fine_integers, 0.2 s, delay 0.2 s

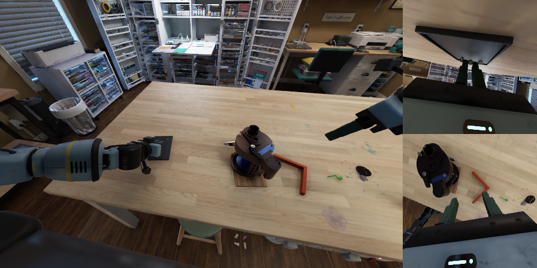R 519 -300 272, 30 21 -93, 57 -82 0, 56. L 597 287 27, 82 -4 -58, 4 100 0, 11. Base. Head 10 45. Camera 208 14 515, 70 12 -70, 17 -99 0
51883,-30010,27237,-28417,-8944,-5452,5596,59709,28694,2652,450,21862,-295,1061,0,0,0,1708,7813

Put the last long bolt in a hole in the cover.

50084,-36234,27291,-28416,-8934,-5453,5595,58860,24370,8477,-1317,22817,-1274,0,0,-3,0,1700,7810
